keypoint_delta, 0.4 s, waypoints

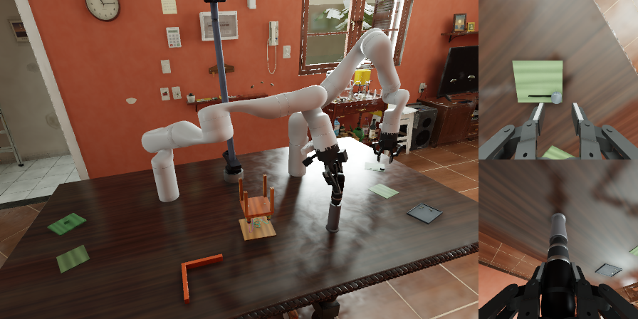R 313 475 757, 30 93 -21, 56 0 83, 36. L 705 593 1174, 3 100 -2, 91 -3 -42, 42. Camera 665, -2 43 90, 100 5 0

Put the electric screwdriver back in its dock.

R500500499488500483511500517 L500500500
